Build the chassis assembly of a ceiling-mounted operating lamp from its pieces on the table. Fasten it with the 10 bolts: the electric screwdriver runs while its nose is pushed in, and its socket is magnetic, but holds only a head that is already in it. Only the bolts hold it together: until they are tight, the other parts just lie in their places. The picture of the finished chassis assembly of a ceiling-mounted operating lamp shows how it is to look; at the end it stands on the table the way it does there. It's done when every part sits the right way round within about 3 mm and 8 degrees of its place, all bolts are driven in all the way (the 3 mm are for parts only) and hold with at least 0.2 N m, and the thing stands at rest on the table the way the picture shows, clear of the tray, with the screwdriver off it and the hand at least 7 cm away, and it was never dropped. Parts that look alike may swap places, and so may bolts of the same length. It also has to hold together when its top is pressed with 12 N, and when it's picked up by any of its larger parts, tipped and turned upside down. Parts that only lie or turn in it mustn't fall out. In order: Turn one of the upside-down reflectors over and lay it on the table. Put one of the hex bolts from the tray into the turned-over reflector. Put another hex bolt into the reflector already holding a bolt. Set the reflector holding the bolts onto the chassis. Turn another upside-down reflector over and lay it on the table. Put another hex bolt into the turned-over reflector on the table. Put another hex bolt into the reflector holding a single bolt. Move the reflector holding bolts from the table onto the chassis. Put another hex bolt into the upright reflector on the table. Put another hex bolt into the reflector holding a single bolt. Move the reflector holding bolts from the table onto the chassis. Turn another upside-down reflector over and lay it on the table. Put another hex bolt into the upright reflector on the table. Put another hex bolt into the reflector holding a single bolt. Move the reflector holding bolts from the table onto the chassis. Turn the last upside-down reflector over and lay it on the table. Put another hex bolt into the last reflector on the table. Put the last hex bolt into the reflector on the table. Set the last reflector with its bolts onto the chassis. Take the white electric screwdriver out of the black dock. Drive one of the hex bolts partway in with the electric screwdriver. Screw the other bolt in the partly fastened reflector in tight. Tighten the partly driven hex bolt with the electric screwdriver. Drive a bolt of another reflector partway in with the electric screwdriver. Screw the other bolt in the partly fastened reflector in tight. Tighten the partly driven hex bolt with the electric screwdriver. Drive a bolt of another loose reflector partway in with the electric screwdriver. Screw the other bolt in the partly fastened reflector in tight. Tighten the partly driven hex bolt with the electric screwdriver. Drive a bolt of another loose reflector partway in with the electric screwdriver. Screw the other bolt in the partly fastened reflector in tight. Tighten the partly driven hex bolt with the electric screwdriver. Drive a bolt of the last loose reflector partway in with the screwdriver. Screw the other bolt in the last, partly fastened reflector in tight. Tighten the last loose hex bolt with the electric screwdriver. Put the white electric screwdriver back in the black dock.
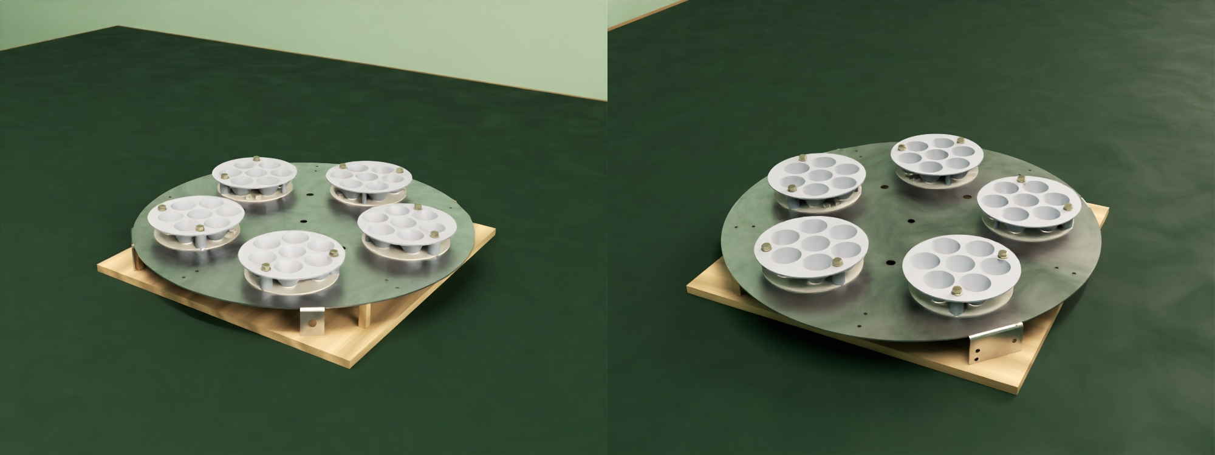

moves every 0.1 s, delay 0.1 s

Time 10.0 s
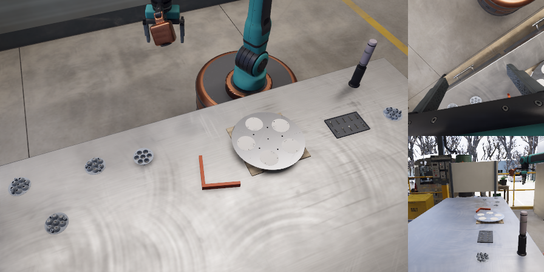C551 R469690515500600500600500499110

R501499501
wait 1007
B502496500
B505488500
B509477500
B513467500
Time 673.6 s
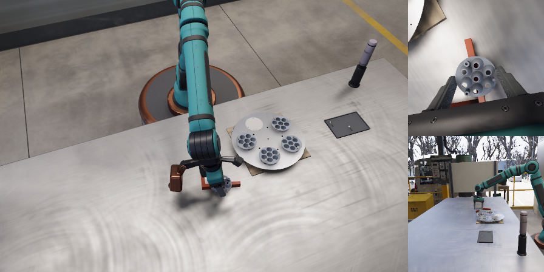C551 R519755406530595503510499401075

R500499500501500482500
R500499501501501485500
R500499501501501489500
R499493500
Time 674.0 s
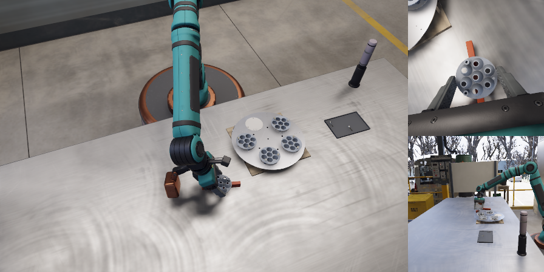C551 R519755406550587504510499400075

R499483499500500500500
R496479495499500506500
R493483490499500513500
R491491485498500517500
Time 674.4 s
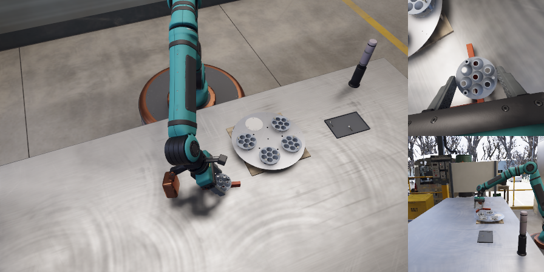C551 R518751405550587504509499400074

R490496482498499520500
R489496481498499522500
R489496480498500522500
R489496480498500522500
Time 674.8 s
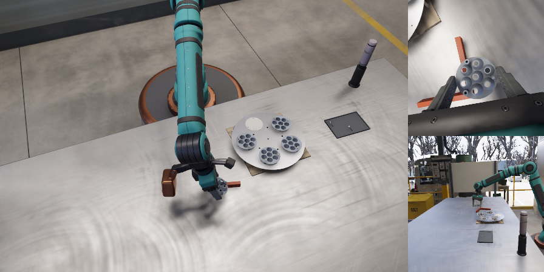C551 R514748398526597502510500401074

R488495480497500522500
R488494480497500522500
R489494481497500523500
R490496482498500522500
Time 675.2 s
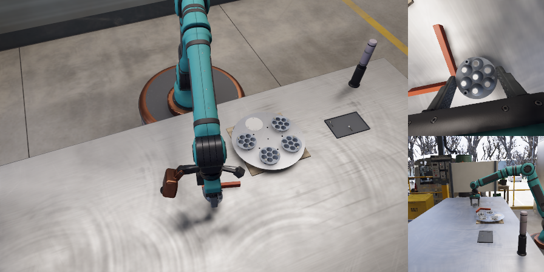C551 R510747390499600499510499401074

R490498483498500522500
R490500485498500522500
R490501485498500523500
R491501486498500522500
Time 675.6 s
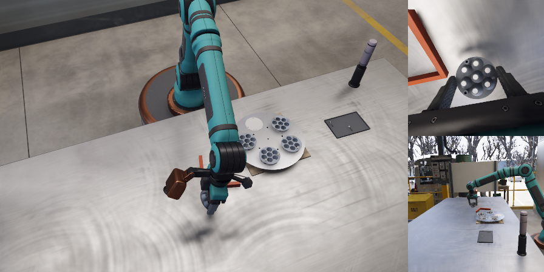C551 R507747385476597497510500401074

R491501486498500522500
R491501486497500522500
R492500486497500523500
R492500486498500522500
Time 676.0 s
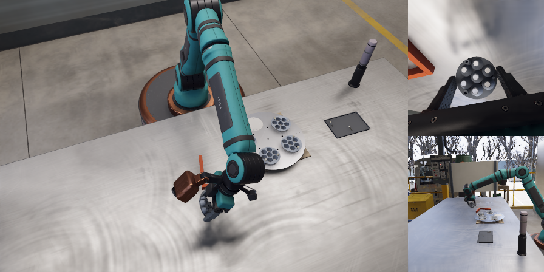C551 R504748379447585494510500401074

R492500486498500522500
R491500486498500522500
R492499486498500522500
R494499487498500521500
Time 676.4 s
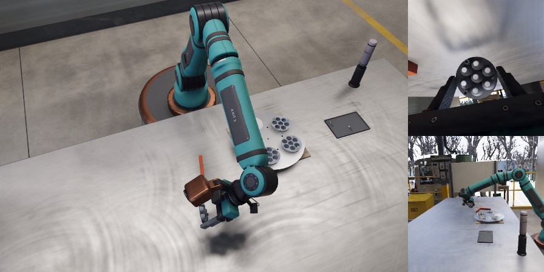C551 R501748373426567492510500401074

R494498489498500519500
R495501491498500516500
R496505494499500511500
R498508497
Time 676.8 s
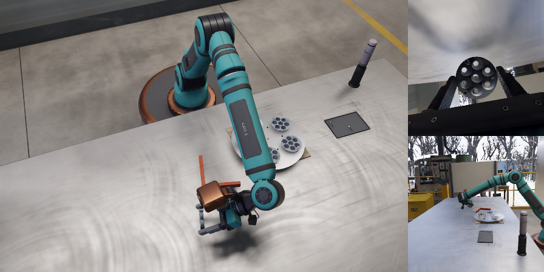C551 R499748369413549491510500401074

R501506499
R504502501500499498500
R509503502500499496500
R512503502500500494500
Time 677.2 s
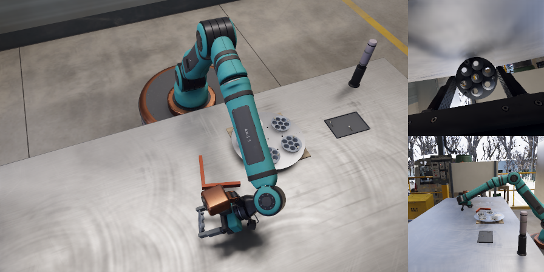C551 R500750369412547491511500401075

R515503502501500493500
R515502502501500489500
R516502503501500485500
R514502503501500484500
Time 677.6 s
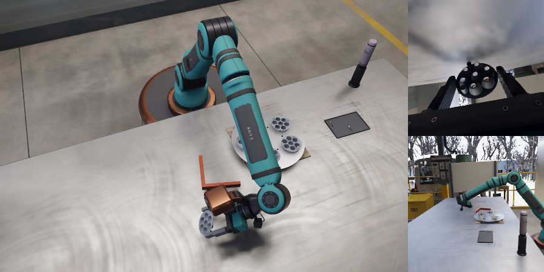C551 R506752369417556491511500401075

R511501502501500485500
R508501501501500486500
R507501501501500487500
R508502502501500485500
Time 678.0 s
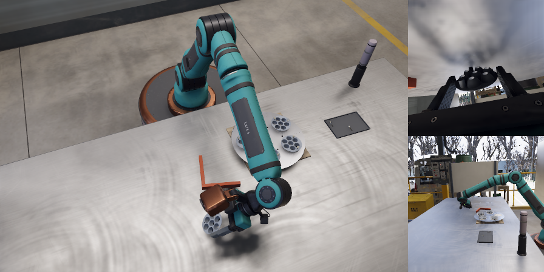C551 R510753370429570492511500401075

R510503502502500482500
R510504502502500479500
R510504502502500478500
R508504502502500477500
